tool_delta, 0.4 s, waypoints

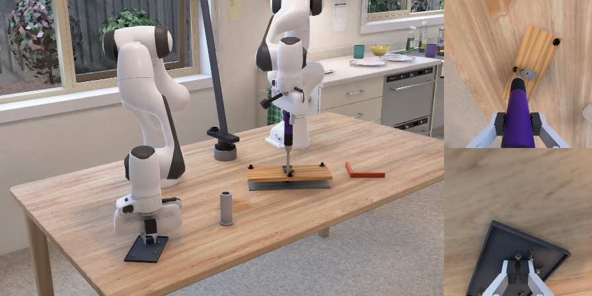R -237 752 1408, 0 100 0, 96 0 29, 5. L 227 498 1813, -1 100 0, -36 0 93, 30. Camera 768, -1 31 95, 100 2 0

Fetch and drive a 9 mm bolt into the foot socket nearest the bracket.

R500501500500500500502 L501498502500500500470
